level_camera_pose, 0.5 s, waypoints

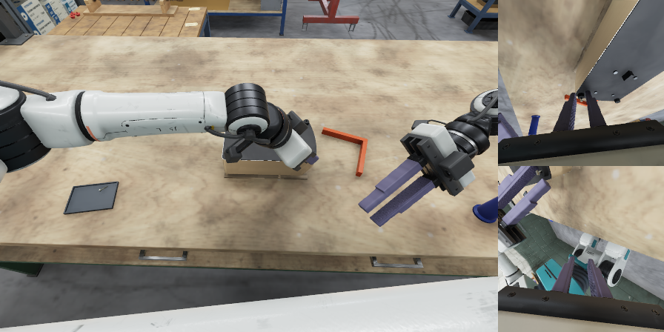R 231 387 171, -72 50 -47, 68 62 -39, 30. L 140 417 330, 56 77 30, -47 -1 88, 22. Base. Head -5 55. Camera 1277, 0 82 58, 100 0 0
R558597293428550453568562461030 L535604332556577530453499588022 B500500500 E500500

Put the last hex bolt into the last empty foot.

L528597331556577531452499588022
